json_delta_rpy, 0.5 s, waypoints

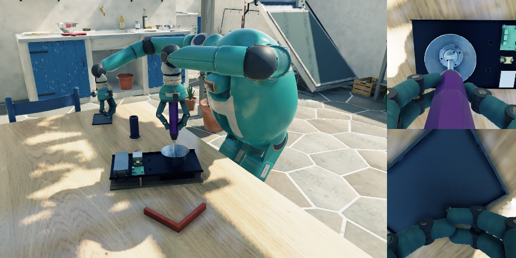R 482 -475 15, -9 14 -99, -78 -62 -1, 0, tips 0 -5 128, 12 4 130, -12 4 130. L 437 155 181, 0 2 -100, 92 -40 -1, 22, tips 0 20 145, 12 -19 146, -12 -19 146. Base. Camera 892 1031 590, -48 -78 -39, -86 52 1

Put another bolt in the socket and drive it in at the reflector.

{"right": {"position": {"x": 0.0, "y": 0.0, "z": -0.2}, "thumb": {"thumb_x": 0.0, "thumb_y": 1.8, "thumb_z": -1.0}, "index": {"index_x": 0.0, "index_y": -1.0, "index_z": -0.4}, "middle": {"middle_x": 0.0, "middle_y": -1.1, "middle_z": -0.4}}, "left": {"position": {"x": 0.0, "y": -0.2, "z": -6.6}, "rotation": {"roll": 0.1, "pitch": 0.1, "yaw": 0.0}, "grip": 0.06, "thumb": {"thumb_x": 0.0, "thumb_y": -14.7, "thumb_z": -5.8}, "index": {"index_x": 0.0, "index_y": 12.0, "index_z": -4.2}, "middle": {"middle_x": 0.0, "middle_y": 11.4, "middle_z": -3.8}}, "base": {"forward": -0.1, "left": 0.0, "turn_left": 0.0}}
